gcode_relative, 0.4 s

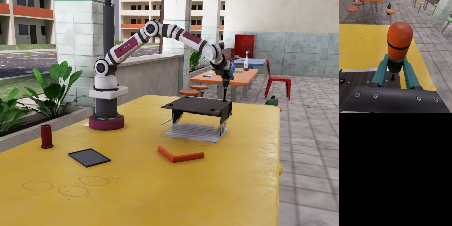R 545 200 1021, 14 86 -50, 99 -17 0, 34. Camera 773 -1317 1193, -31 92 -23, 94 33 3

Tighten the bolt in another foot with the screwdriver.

G91 G1 X0.0 Y0.0 Z0.0 A0.0 B0.0 C0.0 S1.4
